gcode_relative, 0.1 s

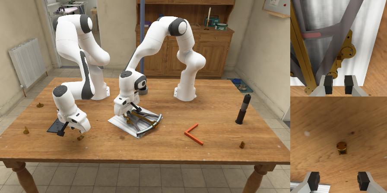R 580 -358 95, -14 6 -99, -44 -90 0, 55. L 406 -82 84, -1 0 -100, 79 -61 0, 17. Camera 1387 28 822, -85 0 -53, -1 100 1

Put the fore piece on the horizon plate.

T1 G91 G1 X0.6 Y-3.2 Z-7.4 A0.3 B0.1 C1.9 S55.0
T2 G91 G1 X-0.1 Y-0.1 Z0.0
